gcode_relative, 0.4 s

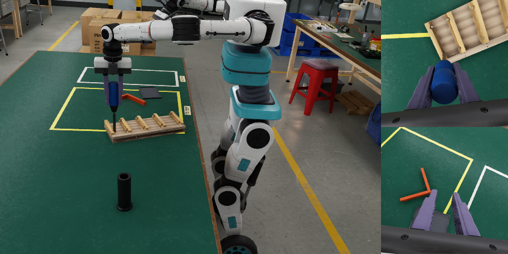R 502 -252 265, 59 27 -76, 42 -91 0, 30. L 559 259 161, 0 0 -100, -99 -17 0, 35. Base. Camera 314 1519 724, -4 -89 -46, -100 0 7

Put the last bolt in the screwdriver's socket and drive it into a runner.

T2 G91 G1 X-0.9 Y-0.1 Z0.0 A0.0 B0.0 C0.0 S0.2
